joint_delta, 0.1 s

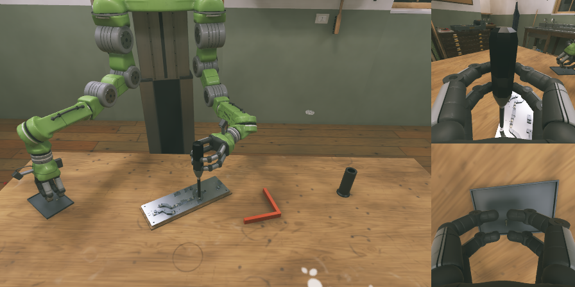R joints 32 -9 81 25 34 -108 147, 489 -459 34, 10 -8 -99, -81 -58 -4, 10, tips 18 -13 131, 18 13 131, -18 13 131, -18 -13 131. L joints 8 -22 66 54 101 -76 33, 608 48 199, 57 -82 -11, -82 -57 0, 26, tips 18 21 146, 18 -22 146, -18 -22 145, -18 21 145. Torso joints 647. Base. Camera 1292 -64 717, -81 20 -55, 23 97 1

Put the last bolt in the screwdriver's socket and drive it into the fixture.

R491509478497462523529500t500500500i500499500m500500500r500500500 L502504494497501497492485t500471486i501544474m501543474r502459477
